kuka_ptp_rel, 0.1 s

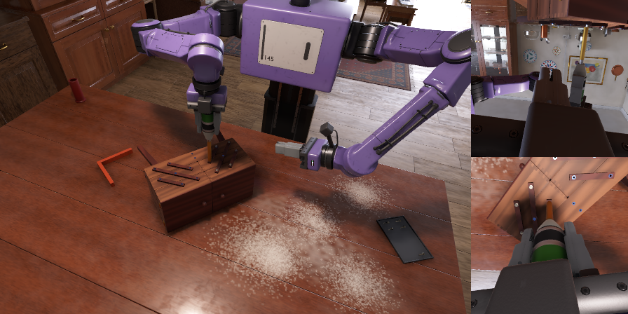R joints 89 36 102 100 -44 -127 93, 492 -115 282, 0 0 -100, 27 -96 0, 37. L joints 121 44 25 109 51 -61 50, 428 80 226, -11 -97 -22, 98 -14 13, 2. Torso joints 767. Base. Camera 1066 182 785, -68 -25 -69, -38 93 3

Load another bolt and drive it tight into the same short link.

R: GRIP(27.0)
L: PTP_REL {A1 -0.98, A2 -0.69, A3 0.69, A4 -0.64, A5 0.83, A6 -0.58, A7 1.49}
L: GRIP(0.0)
